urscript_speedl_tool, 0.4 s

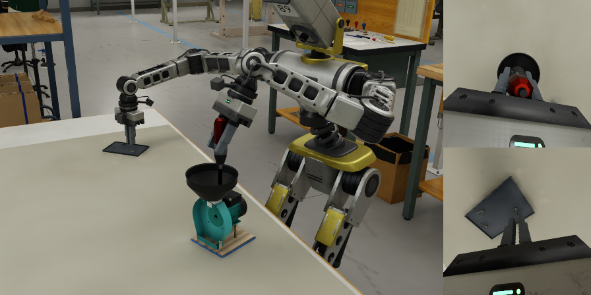R -330 674 1706, 0 100 0, 76 0 -65, 8. L -9 441 1088, -43 87 -23, -46 1 89, 30. Base. Camera 724, 0 38 93, 100 -1 0

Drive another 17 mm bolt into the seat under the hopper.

speedl(in_tool([0.000, 0.000, 0.006, 0.00, 0.00, 0.01]), a=5) # right
rq_move(234) # right
speedl(in_tool([-0.002, 0.001, 0.004, 0.00, 0.00, 0.00]), a=5) # left
rq_move(255) # left
set_base([0.000, 0.000, 0.000])
